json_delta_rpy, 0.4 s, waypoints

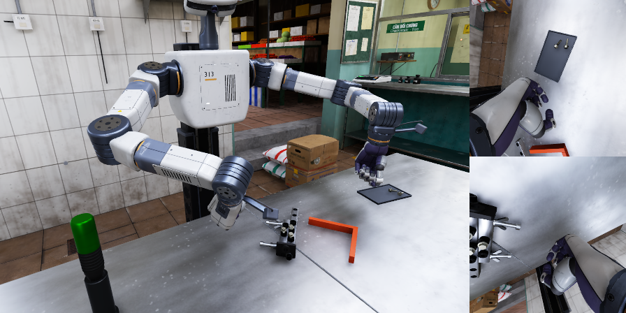R 474 -143 73, -60 71 -37, -15 -56 -81, 1, tips 18 35 106, 18 59 108, 7 43 74, -10 40 66, -21 39 60. L 600 264 82, 36 -41 -84, 65 -53 54, 7, tips 18 -31 107, 18 -63 108, 6 -44 74, -10 -40 66, -21 -39 59. Camera 1041 -486 474, -81 48 -35, 51 86 -2

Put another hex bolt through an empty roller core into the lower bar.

{"right": {"position": {"x": 0.2, "y": 0.0, "z": -0.1}, "thumb": {"thumb_x": 0.0, "thumb_y": 0.1, "thumb_z": -0.1}, "middle": {"middle_x": 0.0, "middle_y": 0.1, "middle_z": -0.1}, "ring": {"ring_x": 0.0, "ring_y": 0.0, "ring_z": -0.4}, "little": {"little_x": 0.1, "little_y": -0.1, "little_z": -0.5}}, "left": {"position": {"x": -47.1, "y": 105.4, "z": -37.5}, "rotation": {"roll": 22.3, "pitch": 17.6, "yaw": -3.9}, "thumb": {"thumb_x": -0.1, "thumb_y": 0.5, "thumb_z": -0.1}, "index": {"index_x": -0.1, "index_y": -0.7, "index_z": 0.0}, "middle": {"middle_x": 0.0, "middle_y": 0.0, "middle_z": 0.1}, "ring": {"ring_x": 0.0, "ring_y": 0.1, "ring_z": 0.4}, "little": {"little_x": 0.2, "little_y": 0.0, "little_z": -0.2}}}
